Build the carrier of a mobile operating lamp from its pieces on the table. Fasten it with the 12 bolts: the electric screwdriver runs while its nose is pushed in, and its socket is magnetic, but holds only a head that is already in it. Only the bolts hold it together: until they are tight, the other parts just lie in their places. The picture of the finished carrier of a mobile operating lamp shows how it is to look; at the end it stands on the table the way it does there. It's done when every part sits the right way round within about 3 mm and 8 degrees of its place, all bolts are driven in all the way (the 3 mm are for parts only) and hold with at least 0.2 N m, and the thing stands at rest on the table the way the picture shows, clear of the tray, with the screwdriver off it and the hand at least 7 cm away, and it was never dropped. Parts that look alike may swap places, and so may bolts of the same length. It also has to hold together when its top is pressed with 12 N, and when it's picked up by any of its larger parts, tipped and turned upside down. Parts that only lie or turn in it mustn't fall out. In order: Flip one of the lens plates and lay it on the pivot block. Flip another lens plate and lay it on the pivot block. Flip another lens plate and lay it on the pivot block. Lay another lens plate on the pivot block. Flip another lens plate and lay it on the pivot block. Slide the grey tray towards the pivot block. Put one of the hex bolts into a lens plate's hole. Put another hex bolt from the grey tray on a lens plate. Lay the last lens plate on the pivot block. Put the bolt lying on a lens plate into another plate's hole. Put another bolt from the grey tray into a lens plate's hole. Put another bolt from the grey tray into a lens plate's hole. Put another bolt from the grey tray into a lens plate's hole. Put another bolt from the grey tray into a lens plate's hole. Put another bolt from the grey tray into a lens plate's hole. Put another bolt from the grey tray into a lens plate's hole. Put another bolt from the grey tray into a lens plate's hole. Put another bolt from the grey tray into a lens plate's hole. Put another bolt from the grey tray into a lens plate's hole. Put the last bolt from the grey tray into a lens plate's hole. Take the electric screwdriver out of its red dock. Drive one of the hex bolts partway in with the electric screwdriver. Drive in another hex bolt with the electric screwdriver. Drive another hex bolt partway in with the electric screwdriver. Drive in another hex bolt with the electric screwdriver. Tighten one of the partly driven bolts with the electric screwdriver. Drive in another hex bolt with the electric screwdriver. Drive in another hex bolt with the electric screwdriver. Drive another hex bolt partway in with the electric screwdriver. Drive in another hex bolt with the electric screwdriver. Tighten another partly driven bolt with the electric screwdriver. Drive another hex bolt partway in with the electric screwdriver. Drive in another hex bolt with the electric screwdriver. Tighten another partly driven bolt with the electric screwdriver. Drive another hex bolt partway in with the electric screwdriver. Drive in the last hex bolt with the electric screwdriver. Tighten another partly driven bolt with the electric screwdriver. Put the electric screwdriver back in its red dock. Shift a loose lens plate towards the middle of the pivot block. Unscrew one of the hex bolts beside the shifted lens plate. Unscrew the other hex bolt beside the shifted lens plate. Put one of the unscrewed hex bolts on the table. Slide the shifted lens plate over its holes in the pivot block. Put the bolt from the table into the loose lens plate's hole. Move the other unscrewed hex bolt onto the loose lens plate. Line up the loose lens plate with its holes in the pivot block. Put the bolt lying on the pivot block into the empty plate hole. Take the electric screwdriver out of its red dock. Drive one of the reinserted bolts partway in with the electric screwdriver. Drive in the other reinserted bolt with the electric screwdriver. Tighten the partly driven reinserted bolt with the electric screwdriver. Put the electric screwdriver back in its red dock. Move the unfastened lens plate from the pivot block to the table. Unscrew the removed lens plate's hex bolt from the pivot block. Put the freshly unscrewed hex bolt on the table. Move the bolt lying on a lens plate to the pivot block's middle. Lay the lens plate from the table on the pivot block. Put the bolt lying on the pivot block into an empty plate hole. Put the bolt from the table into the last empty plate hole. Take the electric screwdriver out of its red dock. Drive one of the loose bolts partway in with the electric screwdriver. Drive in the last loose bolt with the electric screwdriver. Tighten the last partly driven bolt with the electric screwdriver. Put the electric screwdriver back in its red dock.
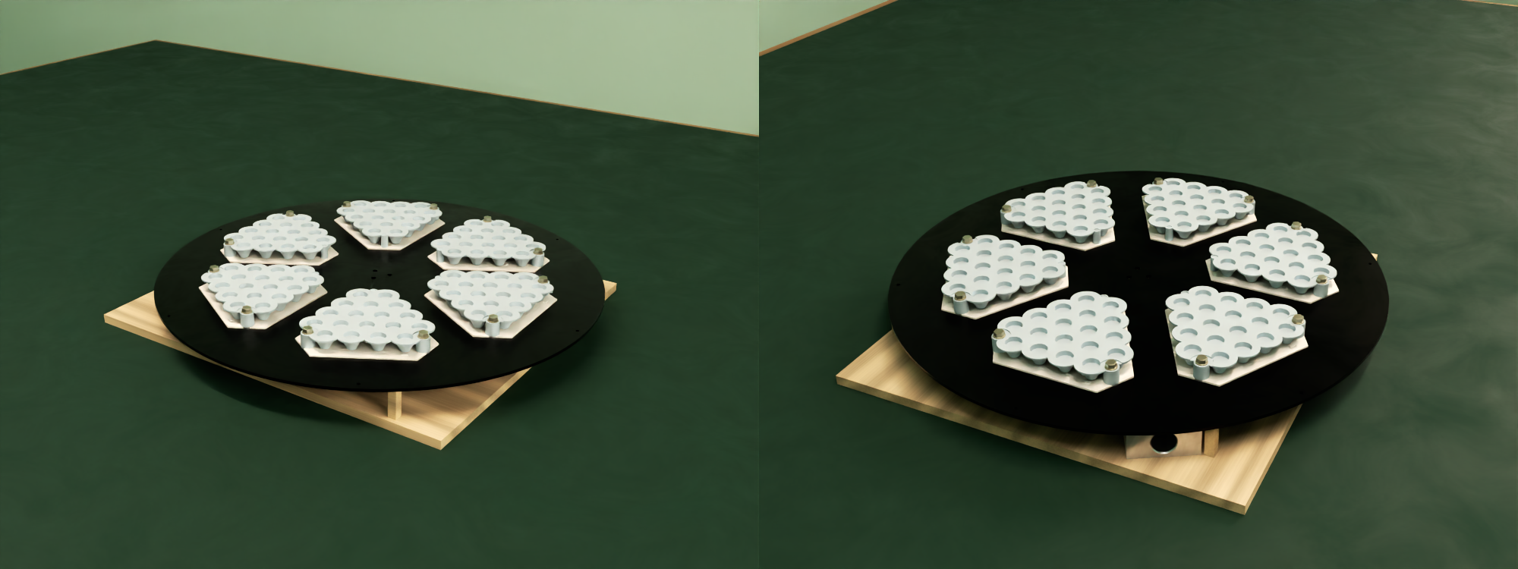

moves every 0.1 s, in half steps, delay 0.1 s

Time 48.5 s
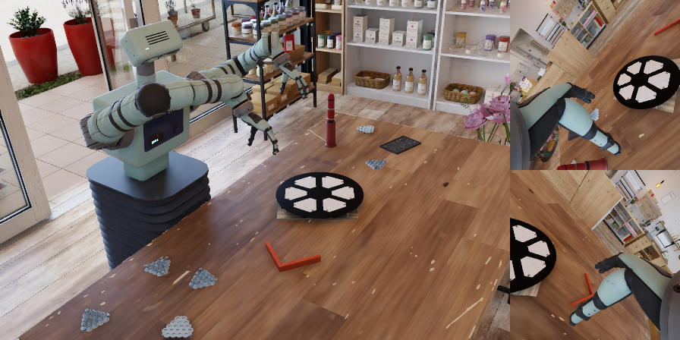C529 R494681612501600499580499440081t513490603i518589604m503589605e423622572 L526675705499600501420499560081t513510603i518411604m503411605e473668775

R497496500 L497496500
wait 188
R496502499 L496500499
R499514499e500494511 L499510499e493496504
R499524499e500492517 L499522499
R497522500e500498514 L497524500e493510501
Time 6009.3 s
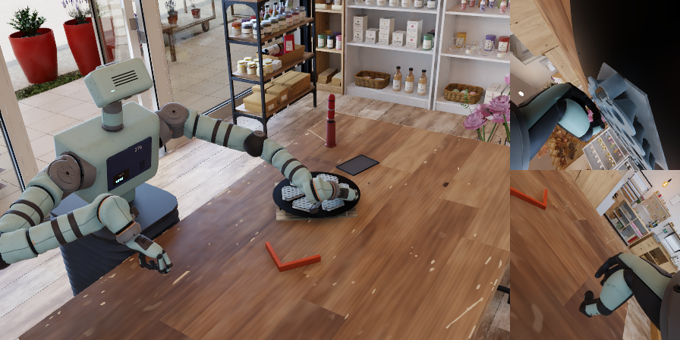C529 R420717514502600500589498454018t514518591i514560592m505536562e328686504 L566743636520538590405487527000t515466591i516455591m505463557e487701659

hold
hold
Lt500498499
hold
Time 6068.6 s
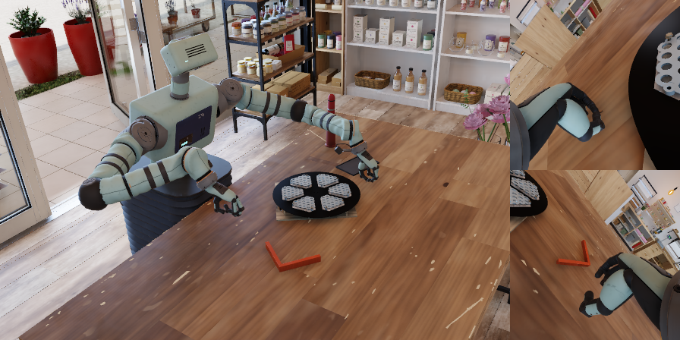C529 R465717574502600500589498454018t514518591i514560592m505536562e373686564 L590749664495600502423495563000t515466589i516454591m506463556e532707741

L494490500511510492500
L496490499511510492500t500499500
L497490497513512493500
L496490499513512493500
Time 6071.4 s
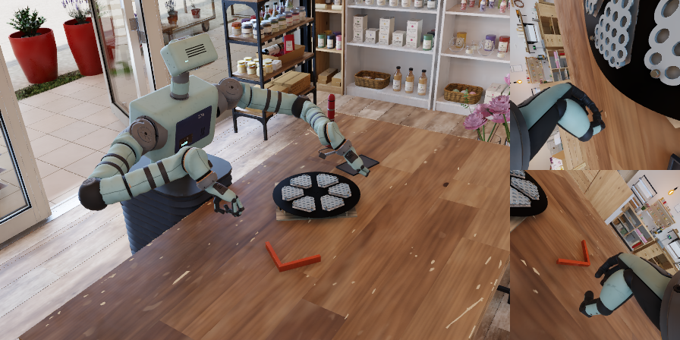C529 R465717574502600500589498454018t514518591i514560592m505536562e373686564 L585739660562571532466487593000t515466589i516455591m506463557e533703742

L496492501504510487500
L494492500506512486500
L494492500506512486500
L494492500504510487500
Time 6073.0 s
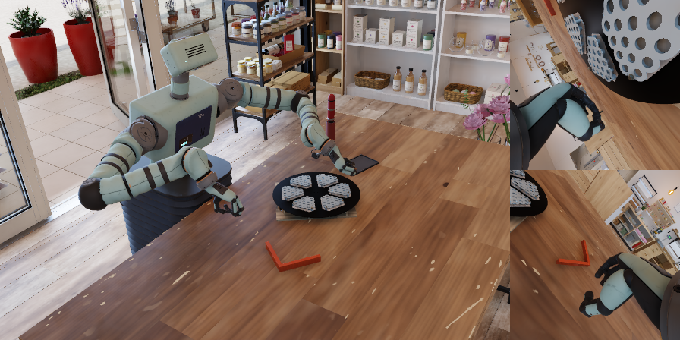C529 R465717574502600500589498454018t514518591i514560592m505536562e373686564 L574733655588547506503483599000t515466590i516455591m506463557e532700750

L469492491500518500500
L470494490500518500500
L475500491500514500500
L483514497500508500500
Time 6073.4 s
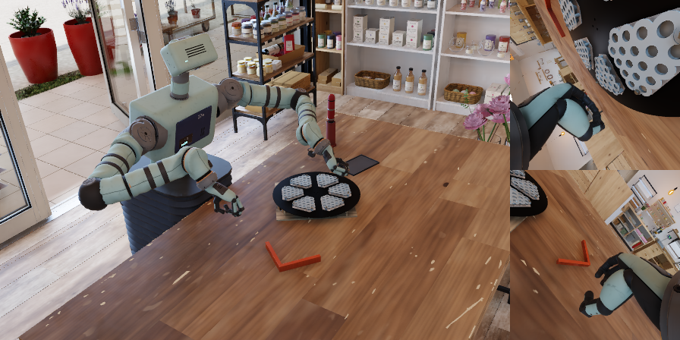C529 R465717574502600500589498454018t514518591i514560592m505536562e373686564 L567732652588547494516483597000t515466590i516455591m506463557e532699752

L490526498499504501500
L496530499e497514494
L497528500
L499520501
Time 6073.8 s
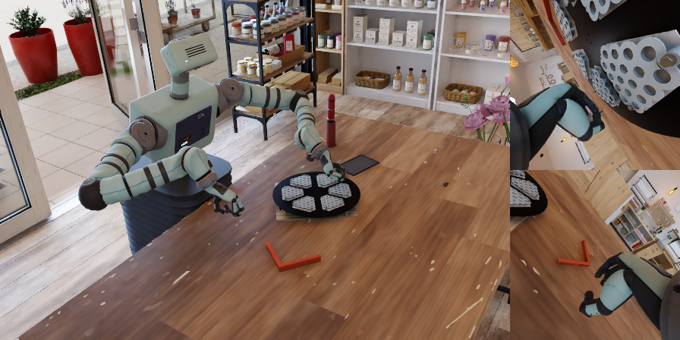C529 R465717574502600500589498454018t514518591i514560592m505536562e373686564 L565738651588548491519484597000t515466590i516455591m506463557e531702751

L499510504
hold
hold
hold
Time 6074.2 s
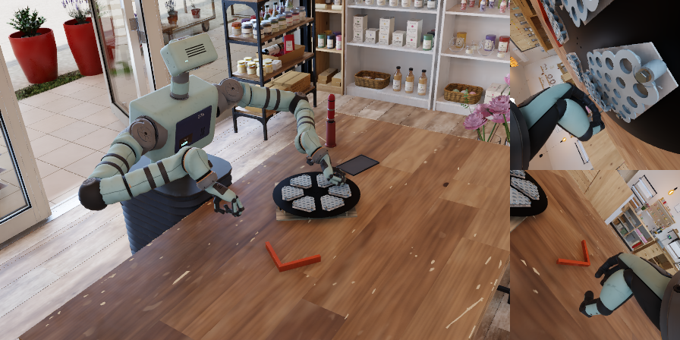C529 R465717574502600500589498454018t514518591i514560592m505536562e373686564 L565741651588548491519484597000t515466590i516455591m506463557e531703752

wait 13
Lt501498499
hold
hold
hold
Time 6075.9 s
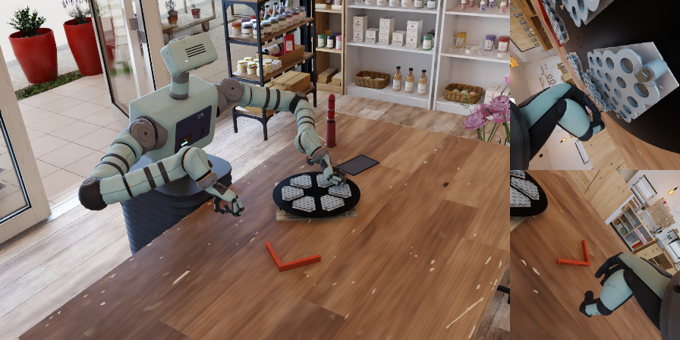C529 R465717574502600500589498454018t514518591i514560592m505536562e373686564 L565741651588548491519484597000t515466590i516455591m506463557e531703752

hold
L500498500
L500500500
L499500501
L500500503
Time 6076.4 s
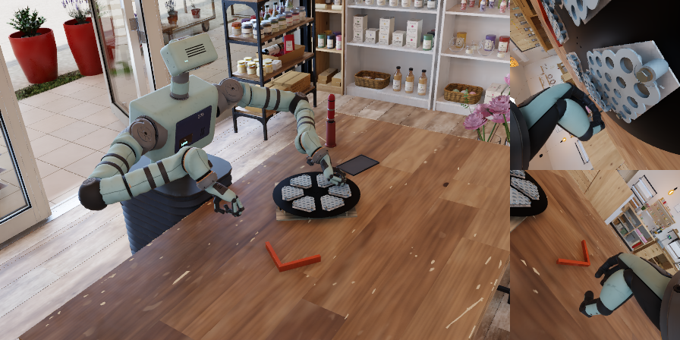C529 R465717574502600500589498454018t514518591i514560592m505536562e373686564 L565741651587548491519484597000t515466590i516455591m506463557e531704751

hold
hold
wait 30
Lt500499499
hold
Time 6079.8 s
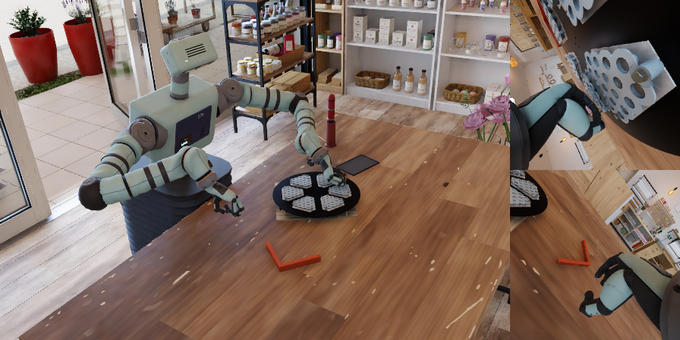C529 R465717574502600500589498454018t514518591i514560592m505536562e373686564 L566741651588548491519484597000t515466590i516455591m506463557e531704752

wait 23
L499498501
hold
L499500501
L499500504
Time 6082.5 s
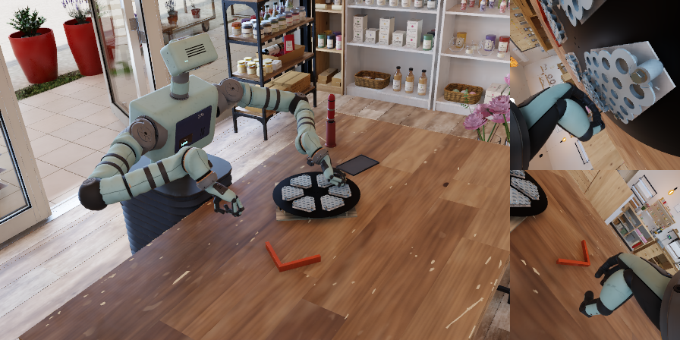C529 R465717574502600500589498454018t514518591i514560592m505536562e373686564 L566742651588548491519484597000t515466590i516455591m506463557e531704751

hold
L499498501
hold
hold
hold
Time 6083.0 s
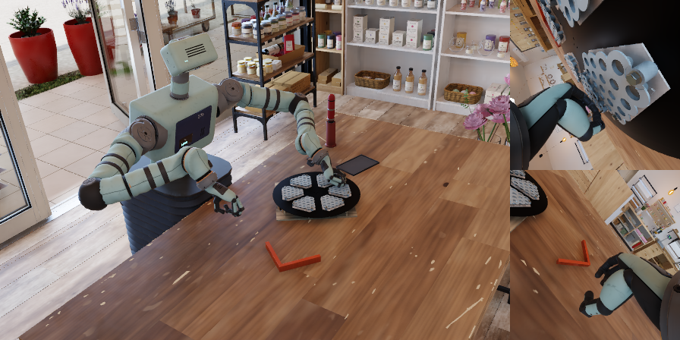C529 R465717574502600500589498454018t514518591i514560592m505536562e373686564 L566742652588548491519484597000t515466590i516455591m506463557e531704752

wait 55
L499498501
L499500501
hold
L497500500
hold
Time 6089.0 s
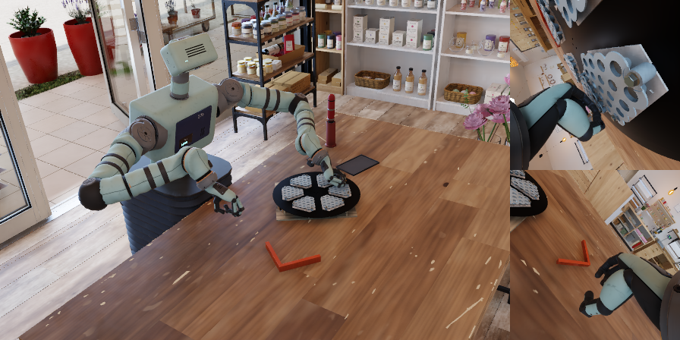C529 R465717574502600500589498454018t514518591i514560592m505536562e373686564 L565743651588548491519484597000t515466590i516455591m506463557e531705751

hold
hold
hold
hold
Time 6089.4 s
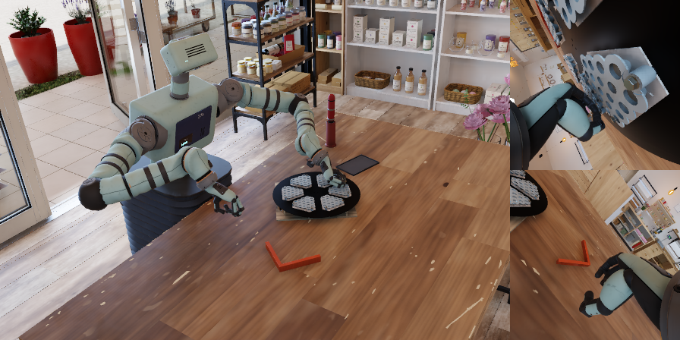C529 R465717574502600500589498454018t514518591i514560592m505536562e373686564 L565743651588548491519484597000t515466590i516455591m506463557e531705751

hold
hold
hold
hold
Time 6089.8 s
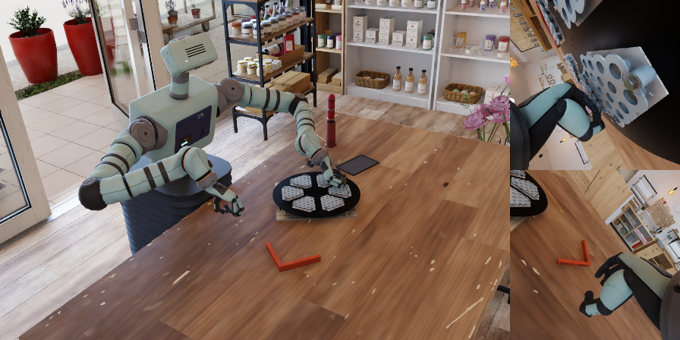C529 R465717574502600500589498454018t514518591i514560592m505536562e373686564 L565743651588548491519484597000t515466590i516455591m506463557e531705751

hold
hold
hold
hold
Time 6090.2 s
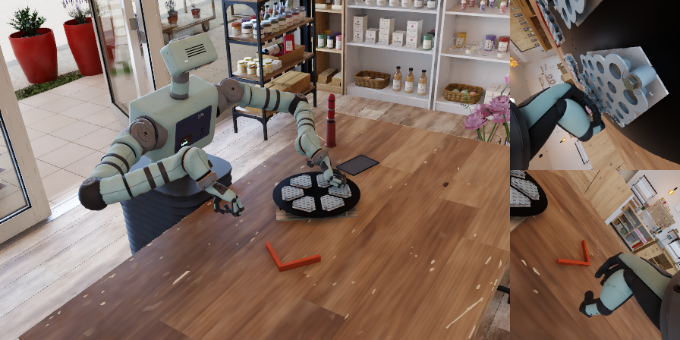C529 R465717574502600500589498454018t514518591i514560592m505536562e373686564 L565743651588548491519484597000t515466590i516455591m506463557e531705751

hold
hold
Lt499498500
hold
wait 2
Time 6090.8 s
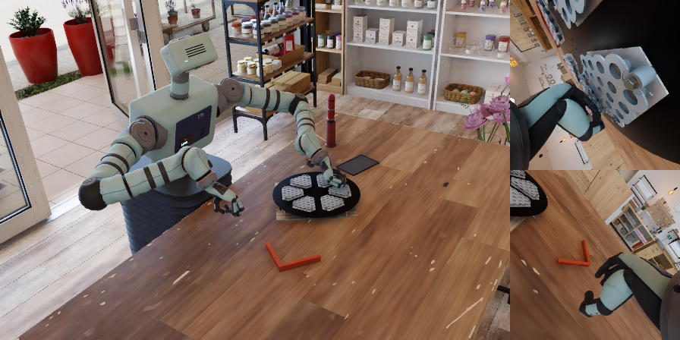C529 R465717574502600500589498454018t514518591i514560592m505536562e373686564 L565743651588548491519484597000t514465590i516455591m506463557e531705751

Lt500499499
hold
hold
hold
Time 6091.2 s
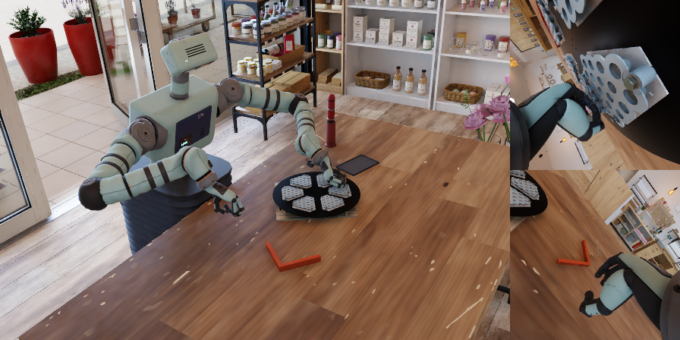C529 R465717574502600500589498454018t514518591i514560592m505536562e373686564 L565743651588548491519484597000t514466590i516455591m506463557e531705751

hold
hold
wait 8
Lt501499499
hold
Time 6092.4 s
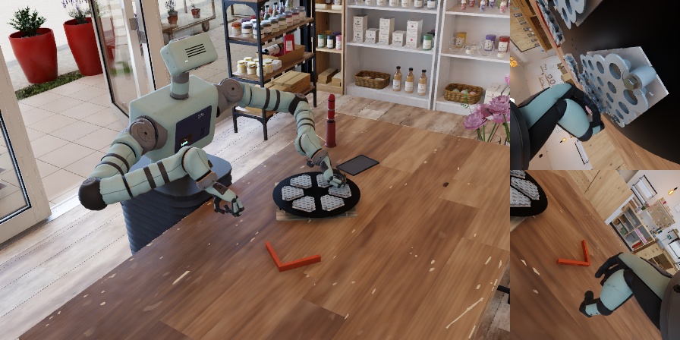C529 R465717574502600500589498454018t514518591i514560592m505536562e373686564 L565743651588548491519484597000t514466590i516455591m506463557e531705751

hold
hold
hold
hold
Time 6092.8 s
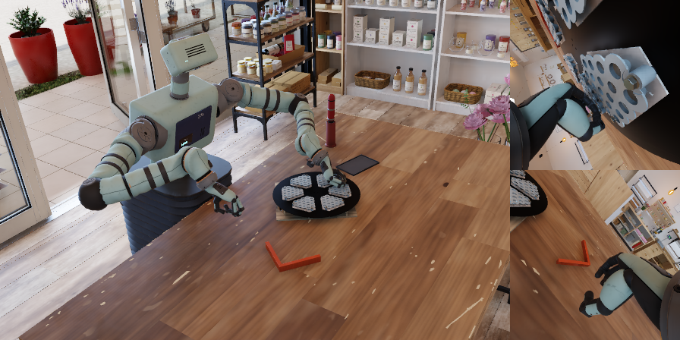C529 R465717574502600500589498454018t514518591i514560592m505536562e373686564 L565743651588548491519484597000t515466590i516455591m506463557e531705751

hold
hold
hold
hold
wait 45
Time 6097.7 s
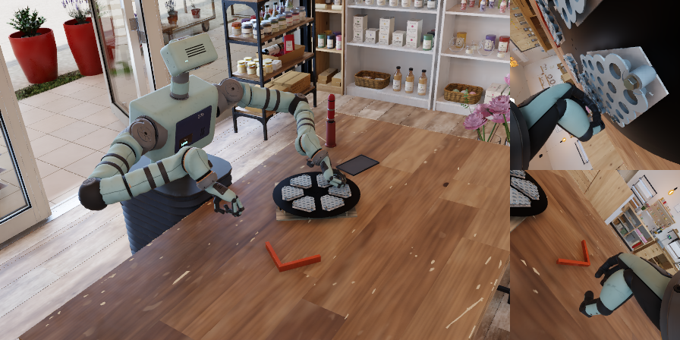C529 R465717574502600500589498454018t514518591i514560592m505536562e373686564 L565743651588548491519484597000t515466590i516455591m506463557e531705751

hold
hold
hold
hold
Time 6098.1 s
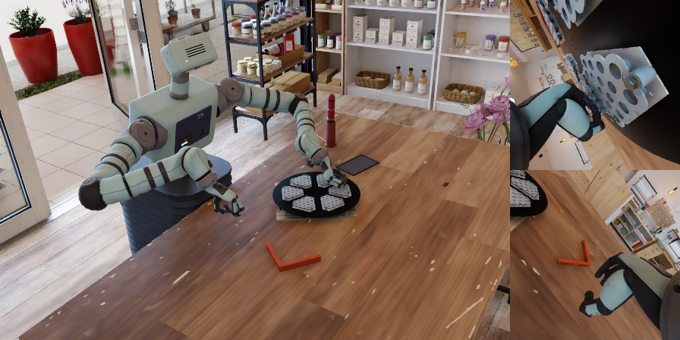C529 R465717574502600500589498454018t514518591i514560592m505536562e373686564 L565743651588548491519484597000t515466590i516455591m506463557e531705751

L500496500497500497500
L501496501494500497500
L500498503490500496500
L500498503489500494500
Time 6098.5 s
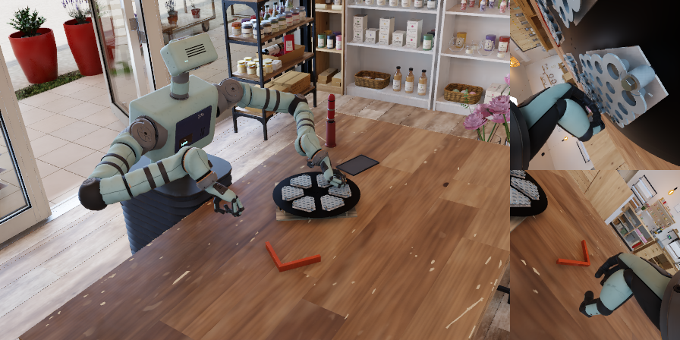C529 R465717574502600500589498454018t514518591i514560592m505536562e373686564 L566743651588546490518486597000t515466590i516455591m506463557e530707752

L499498504492500494500
L500498503493500496500
L499498501
hold
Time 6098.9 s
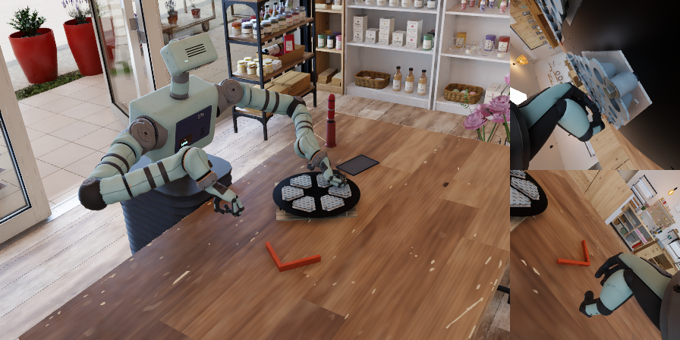C529 R465717574502600500589498454018t514518591i514560592m505536562e373686564 L566743652590542487518492598000t515466590i516455591m506463557e528709754

hold
hold
hold
hold
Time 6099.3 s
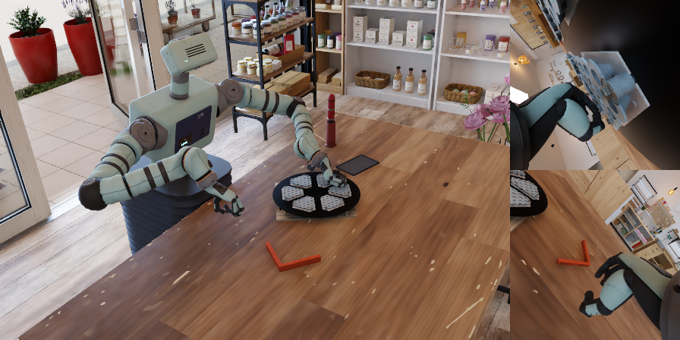C529 R465717574502600500589498454018t514518591i514560592m505536562e373686564 L566743652590542487518492598000t515466590i516455591m506463557e528709754

hold
hold
hold
hold
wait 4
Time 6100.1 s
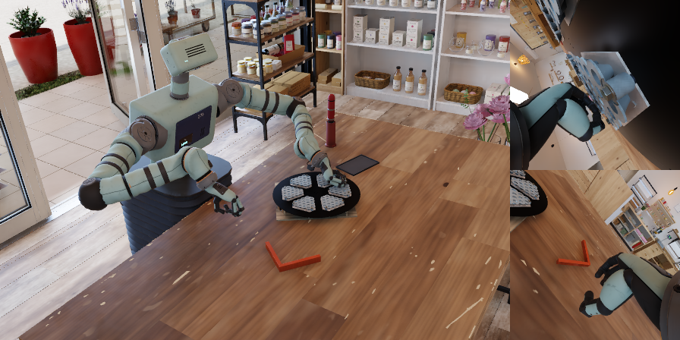C529 R465717574502600500589498454018t514518591i514560592m505536562e373686564 L566743652590542487518492598000t515466590i516455591m506463557e528709754

hold
hold
hold
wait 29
L497498500
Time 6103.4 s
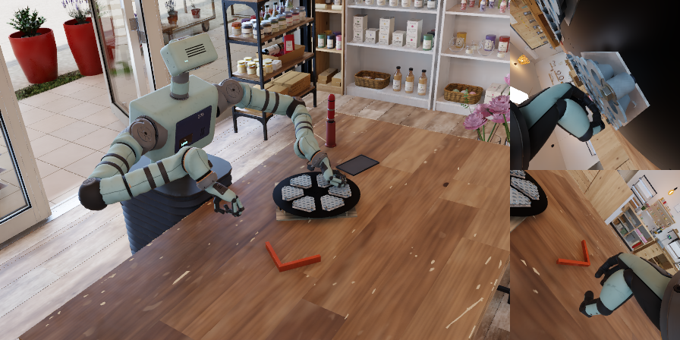C529 R465717574502600500589498454018t514518591i514560592m505536562e373686564 L566743652590542487518492598000t515466590i516455591m506463557e528709754

hold
hold
hold
hold
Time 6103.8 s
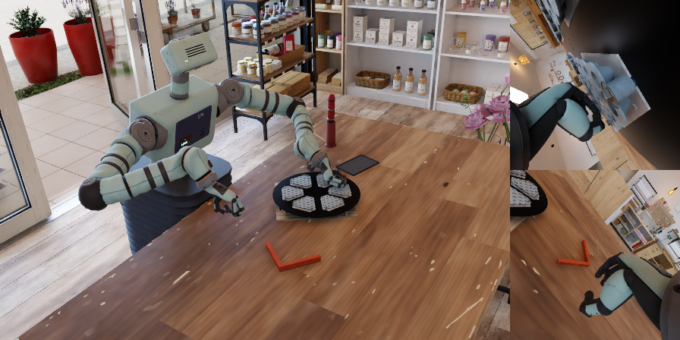C529 R465717574502600500589498454018t514518591i514560592m505536562e373686564 L566743652590542487518492598000t515466590i516455591m506463557e528709754

hold
hold
hold
hold
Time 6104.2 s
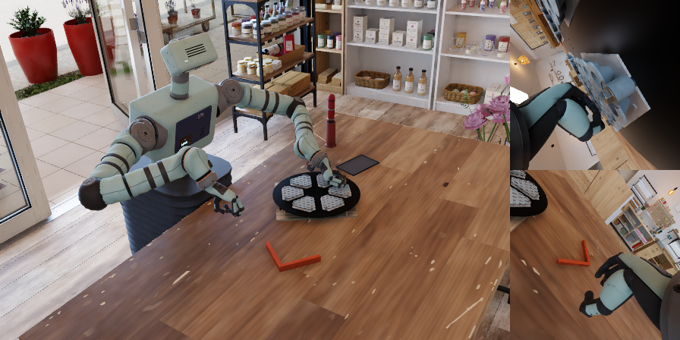C529 R465717574502600500589498454018t514518591i514560592m505536562e373686564 L566743652590542487518492598000t515466590i516455591m506463557e528709754

hold
hold
hold
hold
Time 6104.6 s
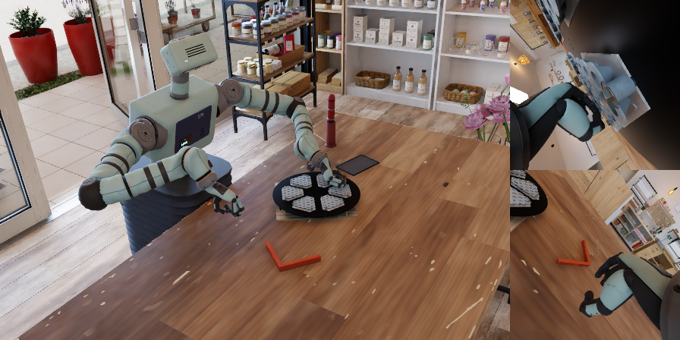C529 R465717574502600500589498454018t514518591i514560592m505536562e373686564 L566743652590542487518492598000t515466590i516455591m506463557e528709754

hold
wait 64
Lt500499500
Lt500499500i500501500
Lt500501500i500499500
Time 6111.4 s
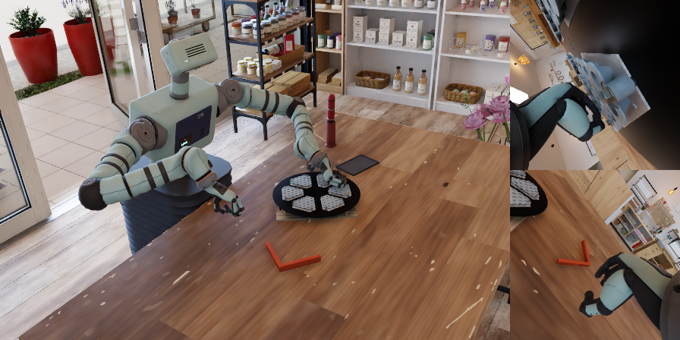C529 R465717574502600500589498454018t514518591i514560592m505536562e373686564 L566743652590542487518492598000t515466590i516455591m506463557e528709754

hold
hold
Lt500501500i500498500m500500502
Lt500502500m500501503
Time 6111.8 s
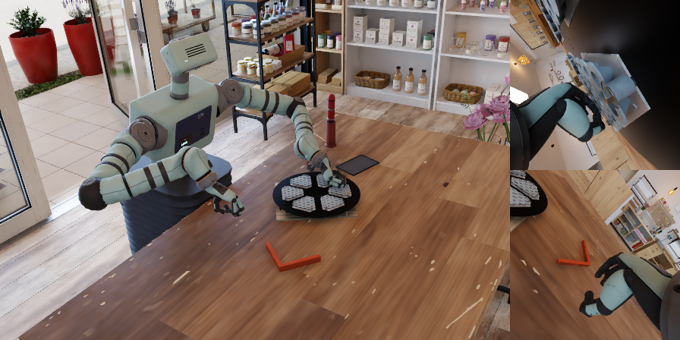C529 R465717574502600500589498454018t514518591i514560592m505536562e373686564 L566743652590542487518492598000t515467590i516454591m506463558e528709754

hold
Lt500501501i500499501m500500503
hold
hold
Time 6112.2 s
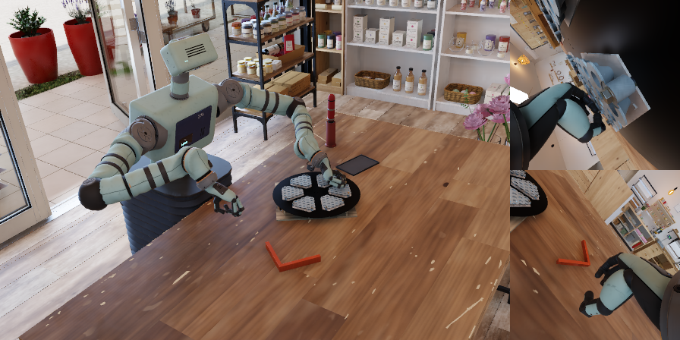C529 R465717574502600500589498454018t514518591i514560592m505536562e373686564 L566743652590542487518492598000t515468590i516452592m506464561e528709754

hold
hold
hold
hold
hold
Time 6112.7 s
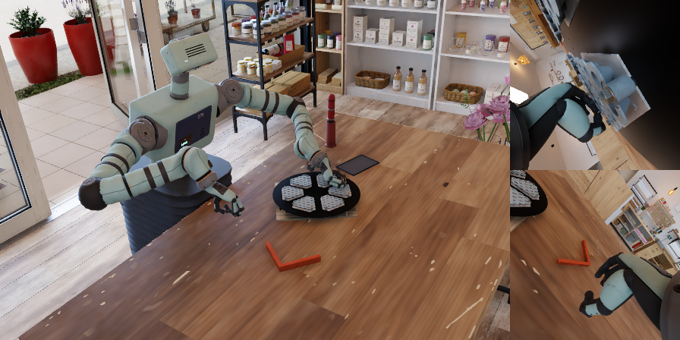C529 R465717574502600500589498454018t514518591i514560592m505536562e373686564 L566743652590542487518492598000t515468591i516452592m506463562e528709754

hold
hold
hold
hold
hold
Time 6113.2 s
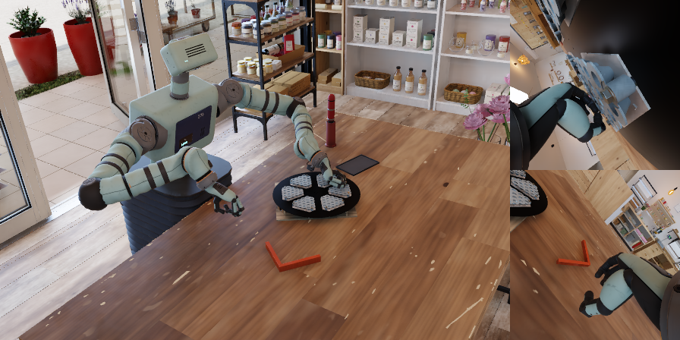C529 R465717574502600500589498454018t514518591i514560592m505536562e373686564 L566743652590542487518492598000t515468591i516452592m506463562e528709754

hold
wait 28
Lt500501500
Lt500505500i499496500
L499496501
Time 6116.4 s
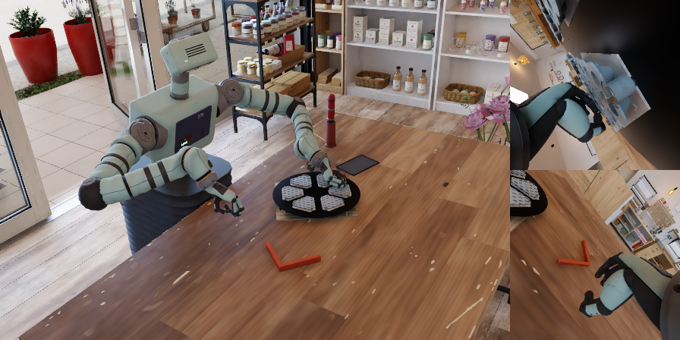C529 R465717574502600500589498454018t514518591i514560592m505536562e373686564 L566743652590542487518492598000t515469591i516452592m506463562e528709754

hold
Lt500501500
L499496501
L494494503
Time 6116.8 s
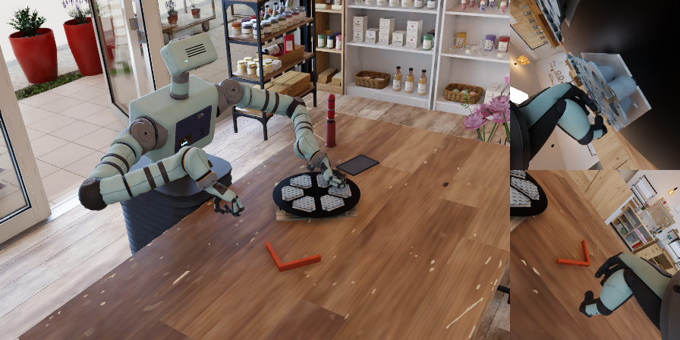C529 R465717574502600500589498454018t514518591i514560592m505536562e373686564 L566743652590542487518492598005t515473591i515448592m506463562e528709754

L490486504
L486478503
L484462501
L484446501
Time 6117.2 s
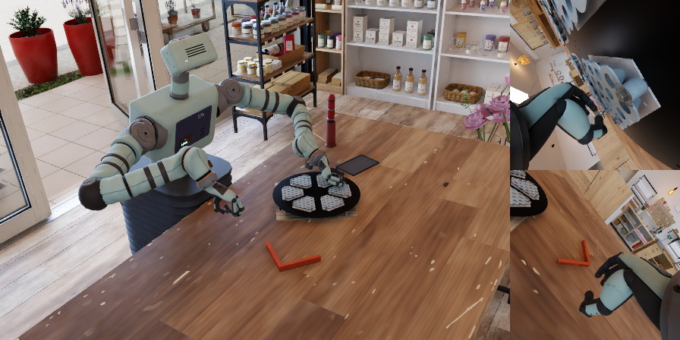C529 R465717574502600500589498454018t514518591i514560592m505536562e373686564 L563740652590542487518492598004t515473591i515448592m506463562e529707755

L486444503
L490456504
L494474503
L496488501
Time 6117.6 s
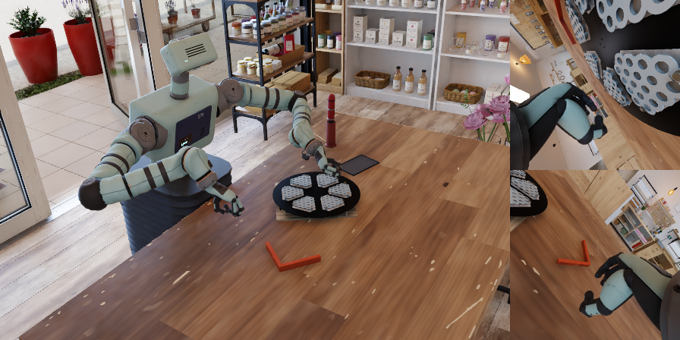C529 R465717574502600500589498454018t514518591i514560592m505536562e373686564 L561729652590542487518492598004t515473591i515448592m506463562e530703755

hold
hold
hold
hold
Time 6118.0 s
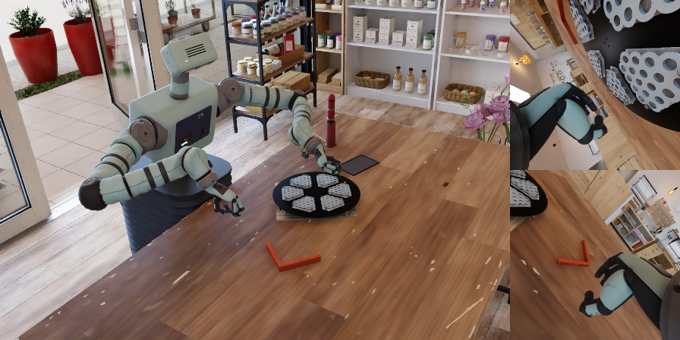C529 R465717574502600500589498454018t514518591i514560592m505536562e373686564 L561729652590542487518492598004t515473591i515448592m506463562e530702755

hold
hold
hold
hold
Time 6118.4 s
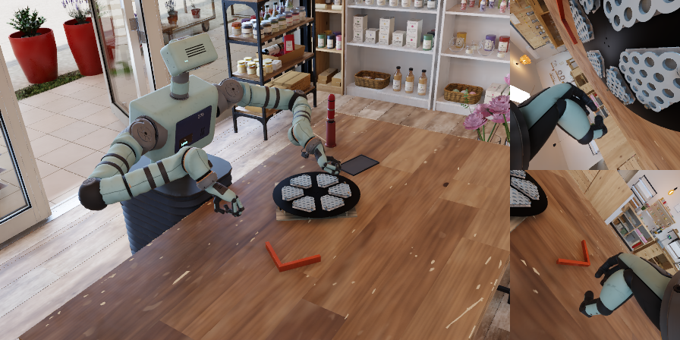C529 R465717574502600500589498454018t514518591i514560592m505536562e373686564 L561729652590542487518492598004t515473591i515448592m506463562e530702755

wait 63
R499498501 L500498500
R499500501 L500500500e497496497
R499500501 L499500501
Re500496508 Le487486496
Re500492511 Le482484496
